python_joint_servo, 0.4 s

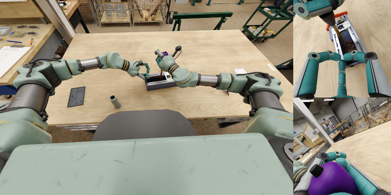R joints 64 45 -91 116 -22 -51 -89, 607 -83 204, 87 50 0, 22 -39 -90, 12, tips 0 3 136, -13 -8 57, 20 -13 86. L joints 75 31 -95 90 -77 35 -138, 540 -35 92, 10 -80 -59, -98 -18 8, 8, tips 0 12 133, 10 -6 132, -10 -6 132. Torso joints 324. Base. Camera 93 -4 581, 49 -2 -87, -5 -100 0
right.servo_j([1.115, 0.781, -1.590, 2.016, -0.382, -0.898, -1.561])
right.gripper.move(0.012)
right.move_thumb(0.000, 0.003, 0.136)
right.move_index(-0.013, -0.008, 0.057)
right.move_middle(0.020, -0.013, 0.086)
left.servo_j([1.309, 0.538, -1.656, 1.578, -1.348, 0.613, -2.402])
left.gripper.move(0.008)
left.move_thumb(0.000, 0.012, 0.133)
left.move_index(0.010, -0.006, 0.132)
left.move_middle(-0.010, -0.006, 0.132)
torso.move(0.324)
base.move(0.000, 0.000, 0.000)

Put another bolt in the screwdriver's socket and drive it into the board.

right.servo_j([1.252, 0.801, -1.599, 2.097, -0.179, -0.936, -1.638])
right.gripper.move(0.000)
right.move_thumb(0.000, 0.006, 0.134)
right.move_index(0.014, 0.012, 0.020)
right.move_middle(-0.021, 0.000, 0.022)
left.servo_j([1.398, 0.666, -1.767, 1.687, -1.402, 0.657, -2.102])
left.gripper.move(0.016)
left.move_thumb(0.000, 0.016, 0.133)
left.move_index(0.014, -0.008, 0.132)
left.move_middle(-0.014, -0.008, 0.132)
torso.move(0.326)
